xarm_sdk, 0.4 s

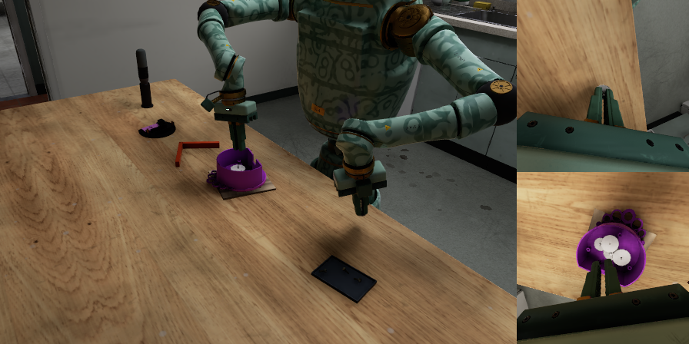R 488 54 120, -1 19 -98, 35 -92 -18, 8. L 348 385 52, -24 2 -97, -84 49 22, 5. Base. Camera 1037 912 649, -50 -70 -52, -82 57 2
right.set_servo_cartesian([487.7, 54.2, 120.1, -169.4, -3.3, 20.4])
right.set_gripper_position(64)
left.set_servo_cartesian([347.6, 384.6, 52.5, 167.2, -5.8, -118.7])
left.set_gripper_position(40)
base.move(0.0, 0.0, 0.0)

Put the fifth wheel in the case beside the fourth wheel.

right.set_servo_cartesian([461.1, 50.5, 141.4, -150.0, -17.9, 28.8])
right.set_gripper_position(71)
left.set_servo_cartesian([361.9, 316.6, 96.3, 178.7, -27.7, -115.7])
left.set_gripper_position(0)
